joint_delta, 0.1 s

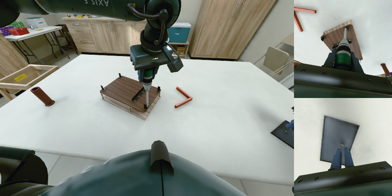R joints 45 79 -41 68 -99 91 -164, 398 -623 37, -1 0 -100, 50 87 0, 10. L joints 125 17 -101 103 -75 91 -68, 422 43 238, 29 17 -94, -50 87 0, 37. Torso joints 271. Base. Head 6 45. Camera 110 9 441, 70 7 -71, 10 -99 0

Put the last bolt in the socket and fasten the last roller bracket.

R489501497503505488502500 L499500499504498498503463 B500500500 E501501
